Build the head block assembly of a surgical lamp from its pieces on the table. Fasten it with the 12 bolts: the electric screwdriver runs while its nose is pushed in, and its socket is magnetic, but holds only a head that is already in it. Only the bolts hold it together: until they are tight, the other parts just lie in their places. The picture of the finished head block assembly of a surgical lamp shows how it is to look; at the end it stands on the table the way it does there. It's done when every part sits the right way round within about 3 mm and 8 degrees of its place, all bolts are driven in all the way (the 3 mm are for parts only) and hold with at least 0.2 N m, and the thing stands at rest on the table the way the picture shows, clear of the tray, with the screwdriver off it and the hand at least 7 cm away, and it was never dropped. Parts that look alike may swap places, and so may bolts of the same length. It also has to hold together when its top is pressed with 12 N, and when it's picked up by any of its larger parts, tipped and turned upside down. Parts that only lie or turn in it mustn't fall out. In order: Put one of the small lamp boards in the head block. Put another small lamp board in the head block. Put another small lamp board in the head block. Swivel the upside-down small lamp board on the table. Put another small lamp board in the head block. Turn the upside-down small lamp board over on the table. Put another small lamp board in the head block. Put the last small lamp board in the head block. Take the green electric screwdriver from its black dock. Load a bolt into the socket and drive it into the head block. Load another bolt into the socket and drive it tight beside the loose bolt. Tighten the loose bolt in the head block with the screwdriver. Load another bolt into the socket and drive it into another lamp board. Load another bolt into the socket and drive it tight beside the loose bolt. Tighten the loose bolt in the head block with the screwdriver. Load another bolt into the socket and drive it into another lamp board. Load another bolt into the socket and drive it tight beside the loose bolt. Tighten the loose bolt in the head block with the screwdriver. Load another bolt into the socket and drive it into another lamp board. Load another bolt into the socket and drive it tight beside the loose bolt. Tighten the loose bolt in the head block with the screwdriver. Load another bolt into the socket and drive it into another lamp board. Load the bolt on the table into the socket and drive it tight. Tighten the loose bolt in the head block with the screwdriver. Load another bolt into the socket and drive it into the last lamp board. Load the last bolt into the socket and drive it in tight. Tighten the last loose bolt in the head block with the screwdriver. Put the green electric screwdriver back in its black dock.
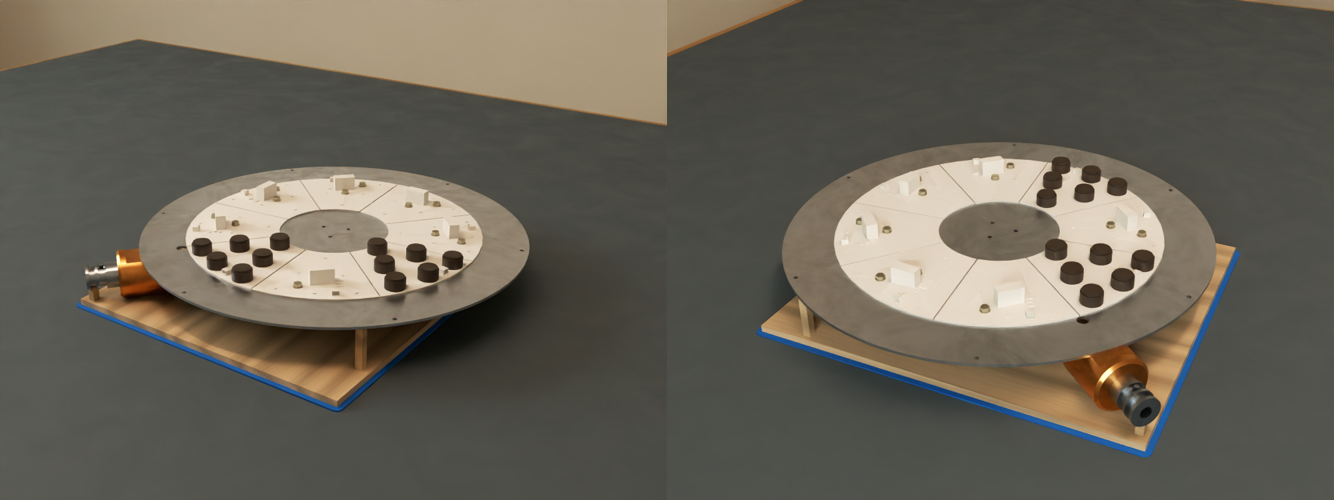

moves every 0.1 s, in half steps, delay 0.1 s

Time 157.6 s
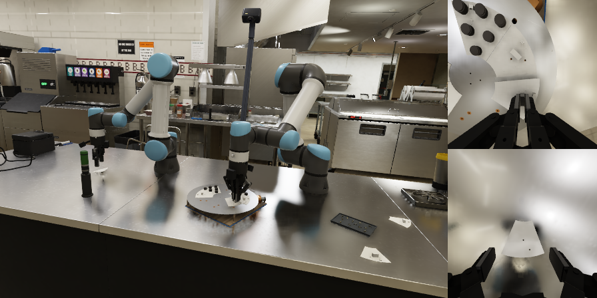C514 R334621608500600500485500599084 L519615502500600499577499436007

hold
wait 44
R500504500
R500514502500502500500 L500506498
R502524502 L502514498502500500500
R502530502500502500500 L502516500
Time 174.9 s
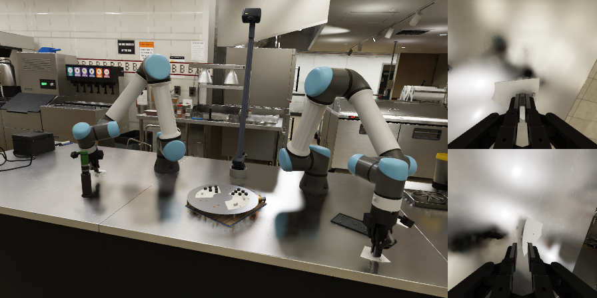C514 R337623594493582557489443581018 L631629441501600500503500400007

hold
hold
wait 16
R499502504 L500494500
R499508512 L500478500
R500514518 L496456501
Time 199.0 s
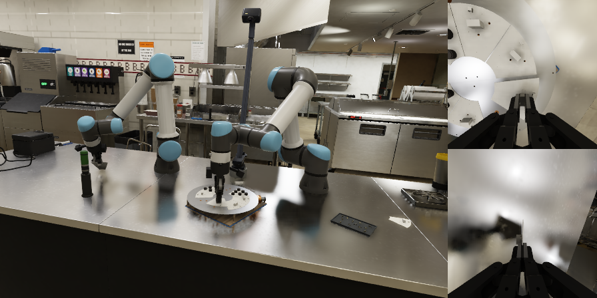C514 R335615607492583556488444582000 L502615498501600499508499400007

R499470504464492480500
R497474505452488475500
R494478507446486474500 L500500500
R494488507444486473500
R494492507442486477500 L500500500498500498500
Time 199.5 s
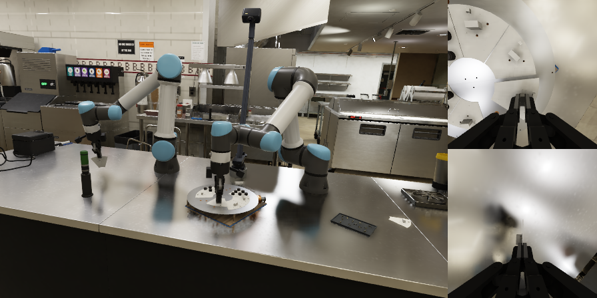C514 R335609609505596526473476593000 L502615498501600499507498400007

R496500507441486479500
R496506507441486481500 L500500500500500500500
R496516507441484481500
R496520507442486483500
R496522507448488486500
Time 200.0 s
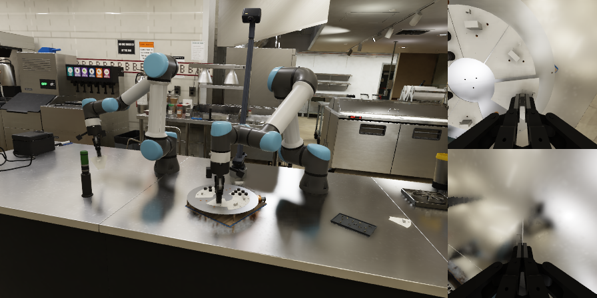C514 R334609610523594476461532586000 L502615498501600498507498400007

R496518507453492490500
R499518506467494493500
R499520504480496496500
R500518502492498498500
R500514502
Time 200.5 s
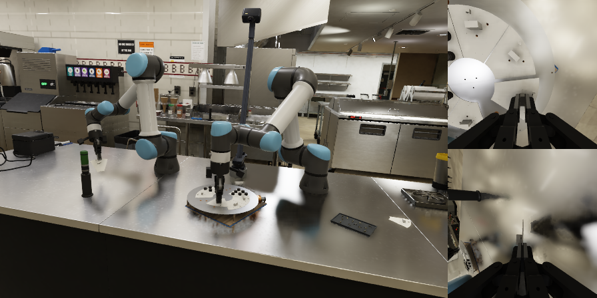C514 R333615612534577446459564565000 L502615498501600498507498400007

hold
L500500500
hold
hold
hold
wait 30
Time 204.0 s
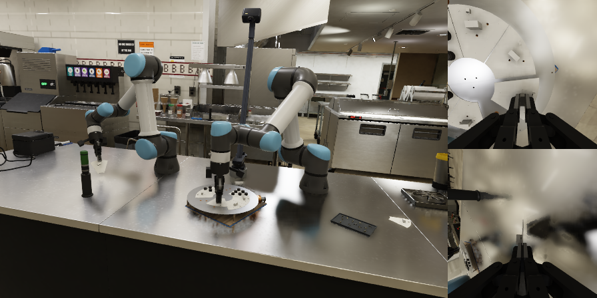C514 R333616612534577446459564565000 L502615498501600498507498400007

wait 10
R500502500
R500508500 L500506500
R498514500 L500510500
R498514502 L500514500
R497512503 L500514500
R497516505 L500512500
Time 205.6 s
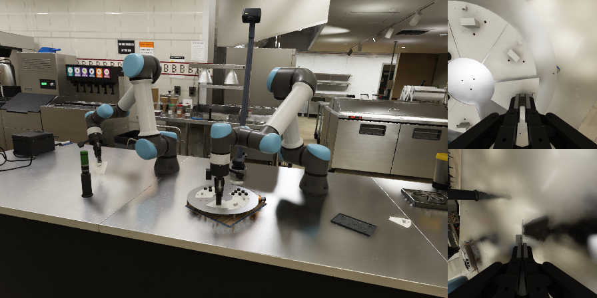C514 R332618613535577446459564565001 L502618498502600498507498400007

R496520507500500500506 L500506500
R494524509 L500504502
R494528511
R494528511 L502500502
R496528509502500500514 L501500504
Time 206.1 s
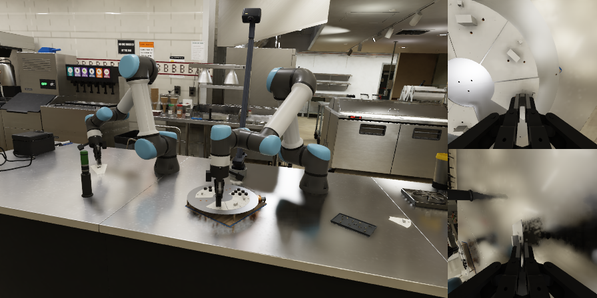C514 R331623615535576445459565564003 L502619498501600498507498400007

R497522505
R497516503502500500486 L500498502
R497512503
R497510503500500500490
R497504503
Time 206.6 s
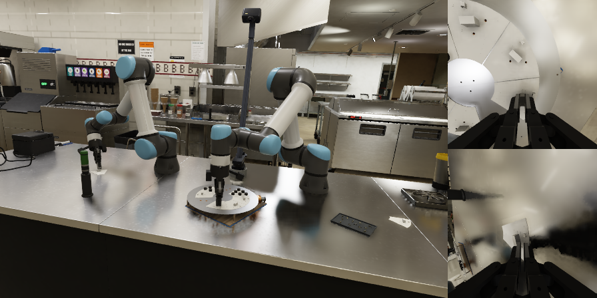C514 R330629617535576446459564565010 L502619498501600498507498400007

R497500503
R497500505500502502503
R496500509
R493498513500500500500
R491492514
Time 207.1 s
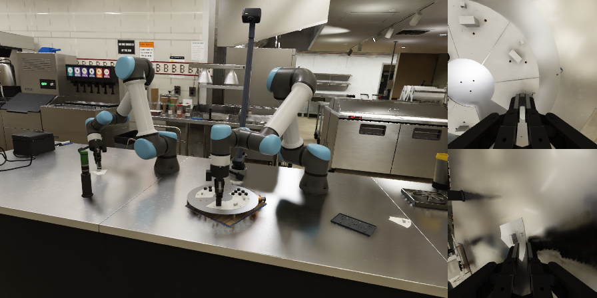C514 R329629619534576445459564565013 L502619498501600498507498400007

R491482512
R496472507503498503500
R501464496513494513504
R506466483525486526500
R512486472539478537497
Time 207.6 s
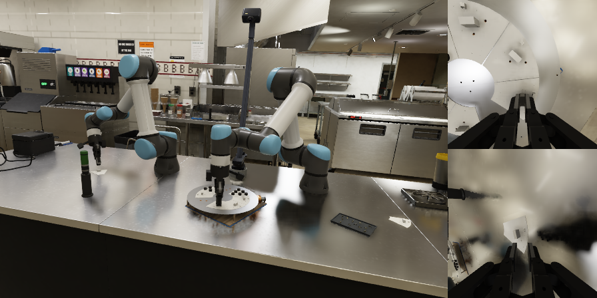C514 R328622620530582452453557567016 L502619498501600498507498400007

R516504467548476543500
R515508469547476539500
R512506474540480531500
R508504481530484523500
R505502489519490514500 L500500500
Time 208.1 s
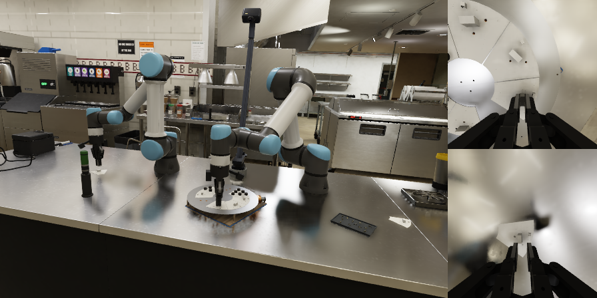C514 R331622612506599491427510568015 L502619498502600498507498400007

R504502493512494509505
R503502495509496506500
R500500498503498503496
L500500500
hold
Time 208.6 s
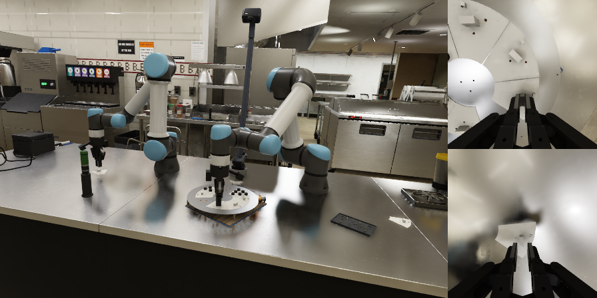C514 R332623611500600500424500565017 L502619498501600498507498400007

hold
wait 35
L500500500500500500510
hold
hold
hold
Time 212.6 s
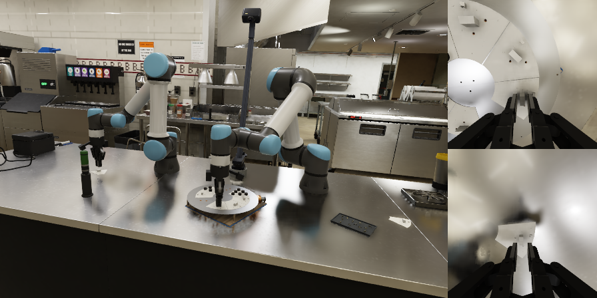C514 R332623611500600500424500565017 L502619498501600498507498400018

R500502500 L500498500
R500510498 L500484500
R500520498 L502466500
R502526498500498500500 L520448500500496500500
R502526498 L545440500500492500500
R502520498 L572458499500488500500
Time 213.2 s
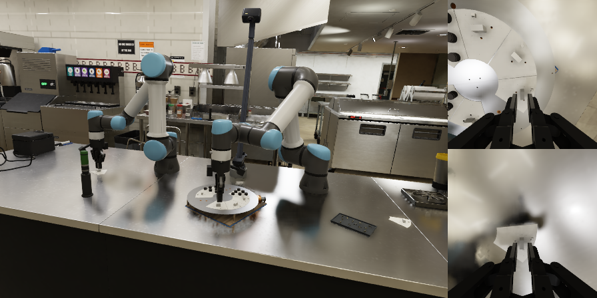C514 R332627610500600500423500564017 L505610499501600498509498400017

R500514500502500500496 L592486500500484500500
R500508500 L602502502502484500500
R500504500500500500493 L604504502502482498500
L602504502500482498500
L604504500500482498500
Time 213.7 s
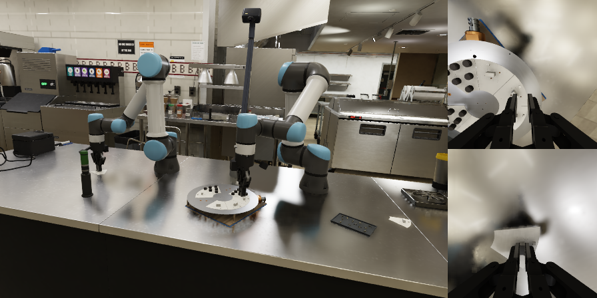C514 R332629610500600500423500564007 L531607499501600499524498403017

L604502500500484498500
L608500501500482498500
L606500501500482500500
L609502499500482498500
L606502501500482498500
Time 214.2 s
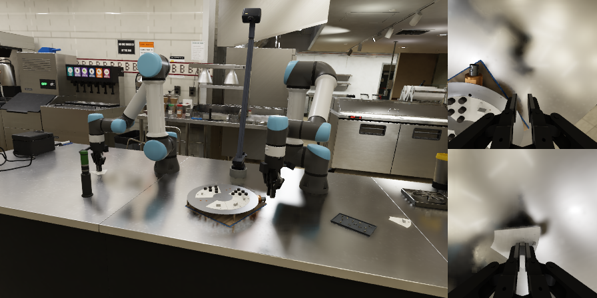C514 R332630610500600500423500564007 L557607499500600499537499407017

L606502501500482498500
L604502502501482496500
L606502503501482496500
L606502501500482498500
L604502500500482498500
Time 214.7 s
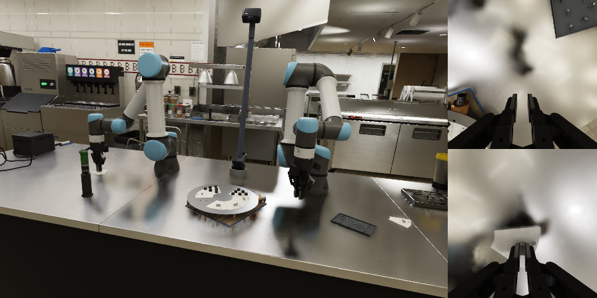C514 R332630610500600500423500564007 L585608500500600499552499415017

L602502500500482498500
L602500500500482498500
L606502501501482496500
L608502501501482496500
L608502501500482498500
